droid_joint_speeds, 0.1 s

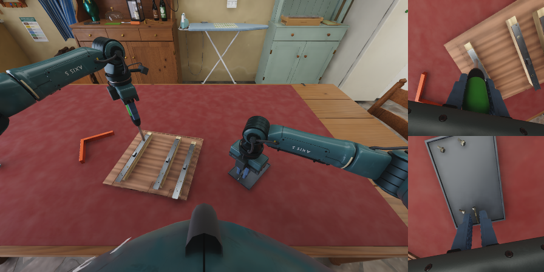R joints 62 38 -79 106 -113 89 110, 418 -139 30, 1 0 -100, -70 -71 -1, 14. L joints 88 37 -84 69 -93 94 -21, 574 255 177, 0 0 -100, -80 -60 0, 30. Torso joints 352. Base. Head 0 45. Camera 110 0 523, 71 0 -71, 0 -100 0

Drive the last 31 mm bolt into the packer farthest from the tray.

[0.00, 0.00, 0.00, 0.00, 0.00, 0.00, 0.00, 0.87, 0.00, 0.00, 0.00, 0.00, 0.00, 0.00, 0.00, 1.00, 0.000, 0.000, 0.000, 0.00, 0.00, 0.00]
